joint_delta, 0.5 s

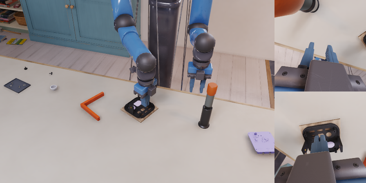R joints -35 24 70 2 -98 -30, 469 64 64, -9 -2 -100, 91 -42 -7, 2. L joints 10 -7 120 0 -113 0, 375 268 121, 0 0 -100, 17 -99 0, 32. Torso joints 716. Base. Camera 1292 293 807, -74 -24 -62, -31 95 0

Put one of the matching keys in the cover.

R513570324530527483501 B500500500
